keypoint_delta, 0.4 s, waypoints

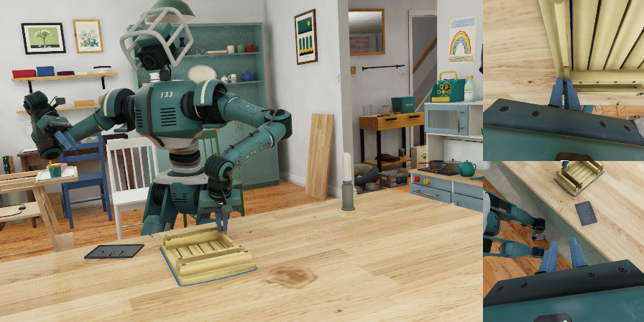R -588 144 1444, 59 77 -26, -23 -15 -96, 24. L -87 391 1220, -4 91 41, -100 -3 -4, 6. Base. Camera 447, -1 16 99, 100 8 0

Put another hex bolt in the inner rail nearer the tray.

R500500500 L500500500485499499515500500 B500500500
